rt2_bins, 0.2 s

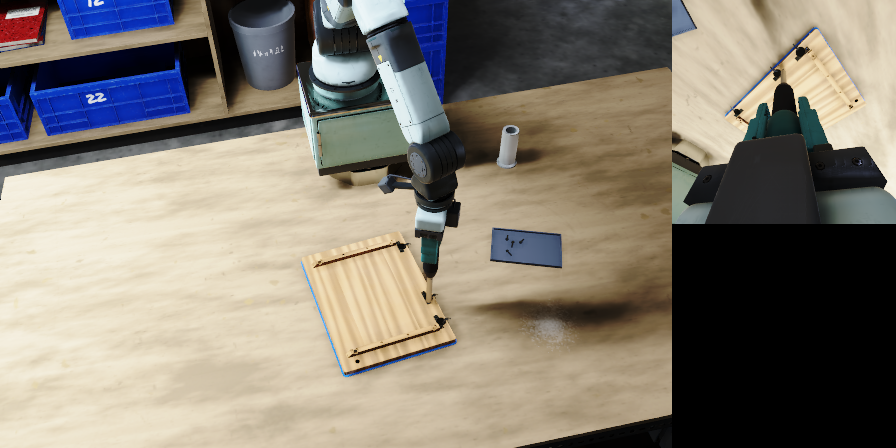R 482 33 177, -1 -1 -100, 90 -43 0, 35. Camera 1352 -247 1173, -70 9 -71, 18 98 -6

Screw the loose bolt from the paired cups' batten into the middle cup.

0 128 128 127 128 128 128 255
